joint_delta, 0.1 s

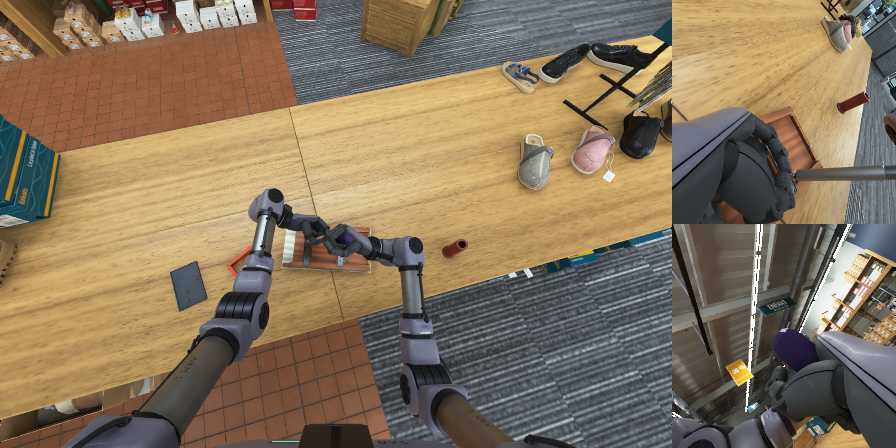R joints 2 -5 91 110 -86 -16, 367 35 1065, -53 83 19, 79 39 48, 0, tips 35 64 103, 21 39 66, 5 38 66, -11 34 62, -26 31 59. L joints 27 -4 56 51 -95 3, 452 37 870, -73 -60 -32, -67 55 51, 0, tips 15 -42 108, 21 -51 110, 5 -44 67, -12 -41 60, -27 -38 55. Torso joints 558. Base. Head 0 69. Camera 216 0 1645, 36 0 -93, 0 -100 0

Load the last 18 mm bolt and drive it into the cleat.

R500500502498500500500t500501499i499506493m502509491r502508492l500510488 L499500503500499502500t502496499i500505497m500500500r500500500l500500500
